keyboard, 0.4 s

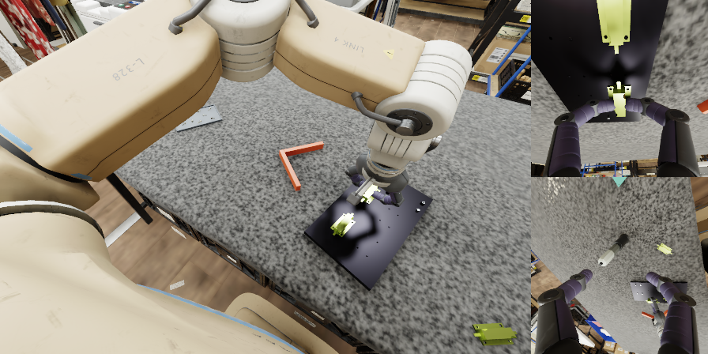R 502 148 24, 18 94 29, -86 29 -42, 80, tips 0 -49 146, 0 48 146. L 234 415 287, 24 94 23, -69 0 72, 9, tips 0 14 130, 0 -12 131. Base. Head 33 51. Camera 459, 0 78 63, 100 0 0

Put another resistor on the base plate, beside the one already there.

L> a1 f8 x9
